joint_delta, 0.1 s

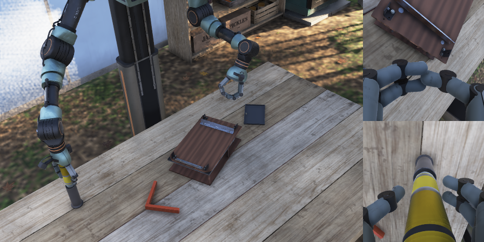R joints 9 46 46 50 -69 139, 367 -643 911, 0 1 -100, -99 -15 0, 50, tips 0 -34 145, 12 33 147, -12 33 147. L joints 3 0 82 34 -86 49, 431 105 920, 0 -55 -83, -62 -65 43, 0, tips 0 5 128, 12 -4 129, -12 -4 130. Torso joints 943. Base. Camera 1520 -916 2012, -64 45 -63, 62 78 -8

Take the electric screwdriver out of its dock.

R493507509507496503501t500500500i500500500m500501500 L500500501500500500500t500498499i500500500m500501499 B500500500
